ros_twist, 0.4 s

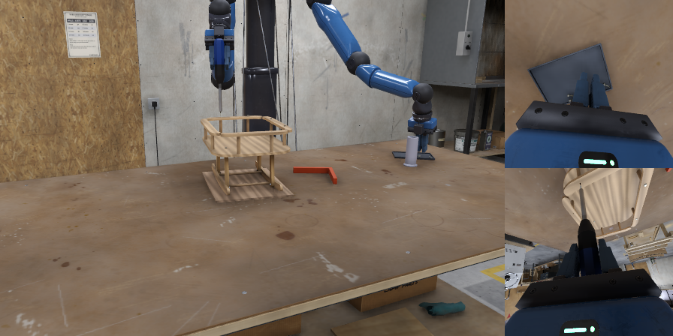R 577 -320 363, 60 -13 -79, 21 98 1, 36. L 546 480 37, -15 21 -97, 81 59 0, 9. Base. Camera 1982 -561 406, -94 23 -26, 24 97 0

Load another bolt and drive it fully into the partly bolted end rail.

right_twist: {linear: {x: -0.003, y: 0.001, z: -0.006}, angular: {x: 0.00, y: 0.00, z: 0.00}}
right_gripper: {position: 0.000}
left_twist: {linear: {x: -0.002, y: -0.002, z: -0.016}, angular: {x: 0.00, y: 0.00, z: 0.00}}
left_gripper: {position: 0.010}
cmd_vel: {linear: {x: 0.000, y: 0.000}, angular: {z: 0.000}}
